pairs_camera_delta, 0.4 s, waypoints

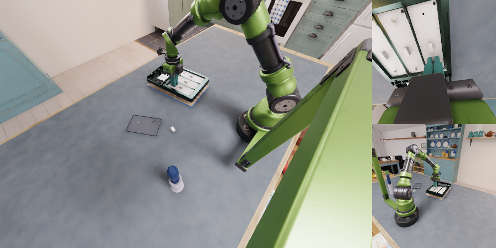R -62 -215 701, -2 55 83, -55 69 -47, 6. Camera 533, 0 -55 -84

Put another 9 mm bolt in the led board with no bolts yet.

position x=+0 y=+0 z=+0 rotation rx=+0.5 ry=+0.0 rz=-0.6 grip=+15
